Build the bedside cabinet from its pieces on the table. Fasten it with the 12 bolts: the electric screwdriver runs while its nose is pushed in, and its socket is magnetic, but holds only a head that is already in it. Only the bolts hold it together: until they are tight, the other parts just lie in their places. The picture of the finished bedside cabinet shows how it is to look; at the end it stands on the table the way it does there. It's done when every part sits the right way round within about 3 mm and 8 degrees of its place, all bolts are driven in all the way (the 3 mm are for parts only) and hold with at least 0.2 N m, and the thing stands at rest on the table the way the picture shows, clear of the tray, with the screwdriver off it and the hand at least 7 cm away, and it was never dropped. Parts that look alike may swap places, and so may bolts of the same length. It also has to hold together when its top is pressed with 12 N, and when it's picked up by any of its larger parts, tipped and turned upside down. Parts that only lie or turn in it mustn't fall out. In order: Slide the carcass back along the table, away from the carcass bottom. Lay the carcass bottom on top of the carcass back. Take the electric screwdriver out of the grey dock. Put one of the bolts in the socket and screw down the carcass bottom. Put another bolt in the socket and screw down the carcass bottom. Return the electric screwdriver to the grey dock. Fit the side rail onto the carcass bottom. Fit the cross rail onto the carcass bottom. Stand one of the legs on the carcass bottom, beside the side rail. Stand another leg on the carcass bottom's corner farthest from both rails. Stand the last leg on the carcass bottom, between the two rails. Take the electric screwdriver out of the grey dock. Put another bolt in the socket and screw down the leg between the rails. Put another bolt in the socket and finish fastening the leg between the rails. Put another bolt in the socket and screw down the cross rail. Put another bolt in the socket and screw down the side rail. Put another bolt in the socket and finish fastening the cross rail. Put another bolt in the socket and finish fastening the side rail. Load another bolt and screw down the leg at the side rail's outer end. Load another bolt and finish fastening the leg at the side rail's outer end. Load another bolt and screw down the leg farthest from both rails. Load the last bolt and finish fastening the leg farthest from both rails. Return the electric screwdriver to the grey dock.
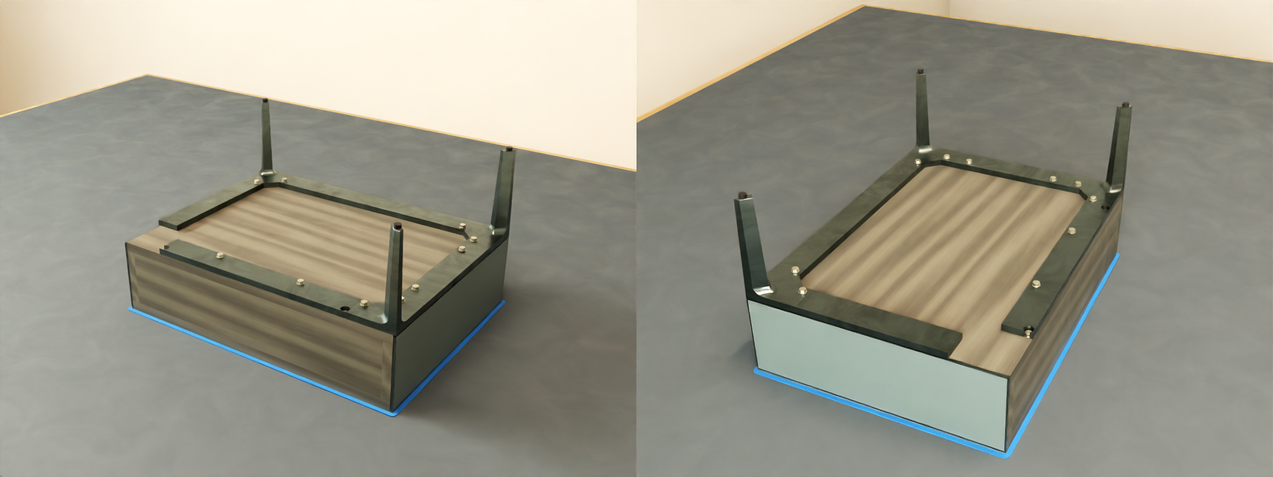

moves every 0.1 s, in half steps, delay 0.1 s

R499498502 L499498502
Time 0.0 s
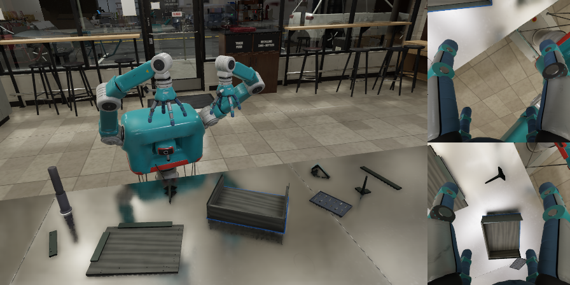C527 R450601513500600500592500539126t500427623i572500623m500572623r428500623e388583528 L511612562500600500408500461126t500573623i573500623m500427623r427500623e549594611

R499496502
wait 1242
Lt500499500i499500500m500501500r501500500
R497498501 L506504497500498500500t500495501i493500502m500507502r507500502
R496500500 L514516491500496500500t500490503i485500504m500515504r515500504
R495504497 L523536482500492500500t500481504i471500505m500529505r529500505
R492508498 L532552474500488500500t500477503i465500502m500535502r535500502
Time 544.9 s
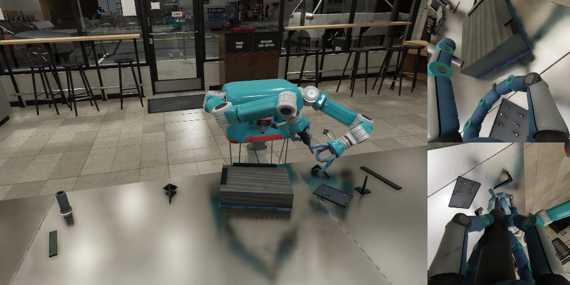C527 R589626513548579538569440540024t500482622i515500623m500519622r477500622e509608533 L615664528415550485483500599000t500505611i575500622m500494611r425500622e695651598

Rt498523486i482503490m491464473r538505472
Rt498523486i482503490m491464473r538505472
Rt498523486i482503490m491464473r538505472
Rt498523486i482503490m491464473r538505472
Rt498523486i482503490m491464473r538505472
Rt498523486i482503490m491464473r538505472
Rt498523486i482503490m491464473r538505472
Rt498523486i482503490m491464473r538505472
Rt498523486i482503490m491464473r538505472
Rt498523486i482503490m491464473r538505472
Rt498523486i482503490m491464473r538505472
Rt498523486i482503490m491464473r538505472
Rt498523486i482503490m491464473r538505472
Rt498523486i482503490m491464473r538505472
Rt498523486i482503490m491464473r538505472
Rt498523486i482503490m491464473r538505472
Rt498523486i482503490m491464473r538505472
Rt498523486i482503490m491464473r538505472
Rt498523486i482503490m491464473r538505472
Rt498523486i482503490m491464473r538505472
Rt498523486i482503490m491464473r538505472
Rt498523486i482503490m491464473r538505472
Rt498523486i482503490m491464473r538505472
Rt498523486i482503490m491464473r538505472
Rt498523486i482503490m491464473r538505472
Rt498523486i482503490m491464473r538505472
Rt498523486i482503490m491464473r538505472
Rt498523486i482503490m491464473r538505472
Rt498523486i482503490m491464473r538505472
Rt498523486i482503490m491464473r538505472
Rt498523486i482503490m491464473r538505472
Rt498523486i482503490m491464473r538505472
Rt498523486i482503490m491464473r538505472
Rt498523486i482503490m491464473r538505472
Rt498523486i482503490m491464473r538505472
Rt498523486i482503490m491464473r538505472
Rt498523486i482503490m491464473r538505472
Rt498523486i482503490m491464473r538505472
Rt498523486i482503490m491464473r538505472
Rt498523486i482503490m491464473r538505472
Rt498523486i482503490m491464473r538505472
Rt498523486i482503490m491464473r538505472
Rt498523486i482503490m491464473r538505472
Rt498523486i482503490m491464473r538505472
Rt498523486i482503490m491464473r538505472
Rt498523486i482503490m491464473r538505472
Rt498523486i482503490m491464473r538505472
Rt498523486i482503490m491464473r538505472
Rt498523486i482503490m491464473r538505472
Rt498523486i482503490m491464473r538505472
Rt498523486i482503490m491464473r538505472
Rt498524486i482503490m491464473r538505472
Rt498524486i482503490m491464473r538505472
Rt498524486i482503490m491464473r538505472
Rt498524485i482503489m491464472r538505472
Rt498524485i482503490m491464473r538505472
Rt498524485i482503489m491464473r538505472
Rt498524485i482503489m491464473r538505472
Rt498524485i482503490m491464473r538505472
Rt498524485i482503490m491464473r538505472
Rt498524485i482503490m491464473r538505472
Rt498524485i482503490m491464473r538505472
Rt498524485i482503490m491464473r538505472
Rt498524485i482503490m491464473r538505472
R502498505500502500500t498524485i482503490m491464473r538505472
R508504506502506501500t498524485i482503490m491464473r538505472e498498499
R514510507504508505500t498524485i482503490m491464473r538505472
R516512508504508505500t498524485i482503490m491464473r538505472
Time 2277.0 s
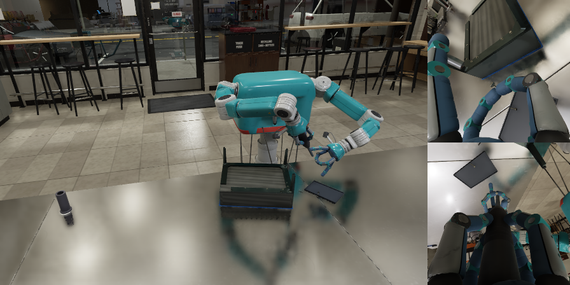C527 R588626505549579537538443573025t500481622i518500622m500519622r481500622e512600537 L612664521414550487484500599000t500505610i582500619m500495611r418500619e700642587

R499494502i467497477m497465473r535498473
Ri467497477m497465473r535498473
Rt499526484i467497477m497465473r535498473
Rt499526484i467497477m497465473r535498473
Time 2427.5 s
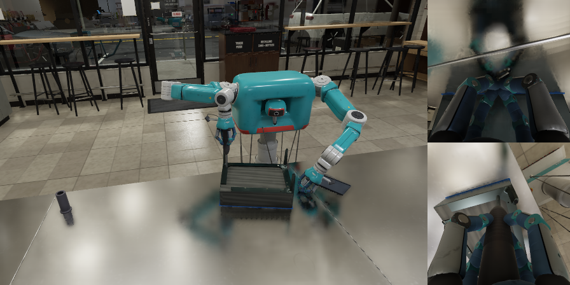C527 R509644538503600499592498539025t500481622i518500622m500520622r481500622e446591575 L596695513451587506552535422002t500508619i505500620m500493620r495500620e667634564

Ri466499476m501465475r535499474 L522498498
Ri466499476m501465475r535499474 L519498499
Ri466499476m501465475r535499474 L517498498
Ri466499476m501465475r535499474 L515498497
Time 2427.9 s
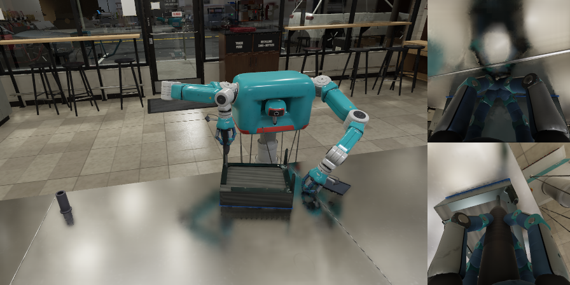C527 R509644538503600499592498539025t500481622i518500622m500520622r481500622e446591575 L600695512451587506552535422002t500508619i505500620m500493620r495500620e670633565

Ri466499476m501465475r535499474 L514498498
Ri466499476m501465475r535499474 L512498499
Ri466499476m501465475r535499474 L507498499
Ri466499476m501465475r535499474 L505498498
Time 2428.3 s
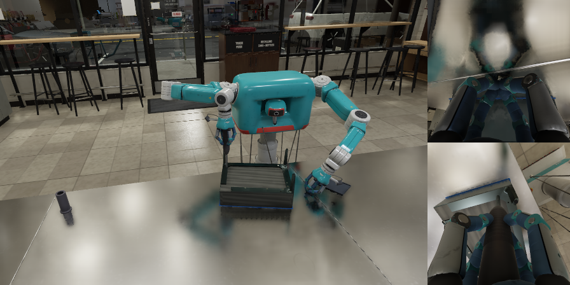C527 R509644538503600499592498539025t500481622i518500622m500520622r481500622e446591575 L603695512451587506552535422002t500508619i505500620m500493620r495500620e672633566

Ri466499476m501465475r535499474 L505498498
Ri466499476m501465475r535499474
Ri466499476m501465475r535499474
Ri466499476m501465475r535499474
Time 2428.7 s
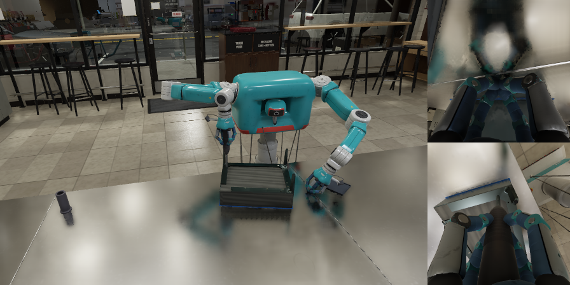C527 R509644538503600499592498539025t500481622i518500622m500520622r481500622e446591575 L604695511450587506552535422002t500508618i505500620m500493620r495500620e672633566

Ri466499476m501465475r535499474
Ri466499476m501465475r535499474
Ri466499476m501465475r535499474
Ri466499476m501465475r535499474
Ri466499476m501465475r535499474
Ri466499476m501465475r535499474
Ri466499476m501465475r535499474
Ri466499476m501465475r535499474
Ri466499476m501465475r535499474
Ri466499476m501465475r535499474
Ri466499476m501465475r535499474
Ri466499476m501465475r535499474
Ri466499476m501465475r535499474
Ri466499476m501465475r535499474
Ri466499476m501465475r535499474
Ri466499476m501465475r535499474
Ri466499476m501465475r535499474 L497496501
Ri466499476m501465475r535499474 L492492503
Ri466499476m501465475r535499474 L490478502
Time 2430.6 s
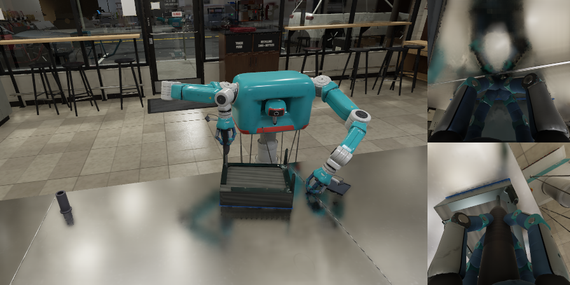C527 R509644538503600499592498539025t500481622i518500622m500520622r481500622e446591575 L604695512451587506552535422002t500508619i505500620m500493620r495500620e672633566

Ri466499476m501465475r535499474 L493462501
Ri466499476m501465475r535499474 L497452501
Ri466499476m501465475r535499474 L499452502
Ri466499476m501465475r535499474 L500462500
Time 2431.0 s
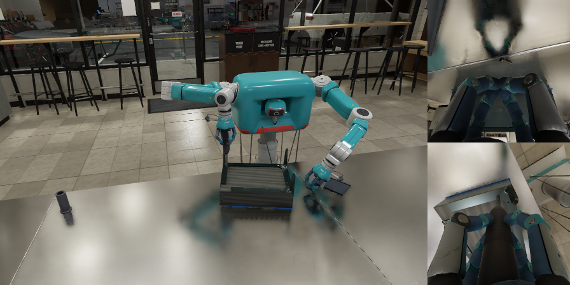C527 R509644538503600499592498539025t500481622i518500622m500520622r481500622e446591575 L603687512451587506552535422002t500508619i505500620m500493620r495500620e674629565

Ri466499476m501465475r535499474 L500476500
Ri466499476m501465475r535499474 L499486502
Ri466499476m501465475r535499474
Ri466499476m501465475r535499474
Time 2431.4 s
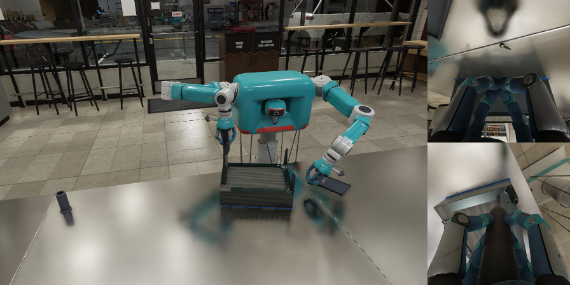C527 R509644538503600499592498539025t500481622i518500622m500520622r481500622e446591575 L603683512451587506552535422002t500508619i505500620m500493620r495500620e675627565

Ri466499476m501465475r535499474
Ri466499476m501465475r535499474
Ri466499476m501465475r535499474
Ri466499476m501465475r535499474
Ri466499476m501465475r535499474
Ri466499476m501465475r535499474
Ri466499476m501465475r535499474
Ri466499476m501465475r535499474
Ri466499476m501465475r535499474
Ri466499476m501465475r535499474
Ri466499476m501465475r535499474
Ri466499476m501465475r535499474
Ri466499476m501465475r535499474
Rm501465475r535499474
Rm501465475r535499474
Rm501465475r535499474
Rm501465475r535499474
Rm501465475r535499474
Rm501465475r535499474
Rm501465475r535499474
Rm501465475r535499474
Rm501465475r535499474
Rm501465475r535499474
Rm501465475r535499474
Rm501465475r535499474
Rm501465475r535499474
Rm501465475r535499474
Rm501465475r535499474
Rm501465475r535499474
Rm501465475r535499474
Rm501465475r535499474
Rm501465475r535499474
Rm501465475r535499474
Rm501465475r535499474
Rm501465475r535499474
Rm501465475r535499474
Rm501465475r535499474
Rm501465475r535499474
Rm501465475r535499474
Rm501465475r535499474
Rm501465475
Rm501465475
Rm501465475
Rm501465475
Rm501465475
Rm501465475
Rm501465475
Rm501465475
Rm501465475
Rm501465475
Rm501465475
Rm501465475
Rm501465475
Rm501465475
Rm501465475
Rm501465475
Rm501465475
Rm501465475
Rm501465475
Rm501465475
Rm501465475
Rm501465475
Rm501465475
Rm501465475
Rm501465475
Rm501465475
Rm501465475
Rm501465475
Rm501465475
Rm501465475
Rm501465475
Rm501465475
Rm501465475
Rm501465475
Rm501465475
Rm501465475
Rm501465475
Rm501465475
Rm501465475
Rm502465475
Rm502465475
Rm502465475
Rm502465475
Rm502465475
Rm502465475
Rm502465475
Rm502465475
Rm502465475
Rm502465475
Rm502465475
Rm502465475
Rm502465475
Rm502465475
Rm502465475 Li491500495m500514492r509500495
Rm502465475 Lt500506503i501500501m500504498r499500501
Rm502465475 Lt500525509i529500508m500480507r468500509
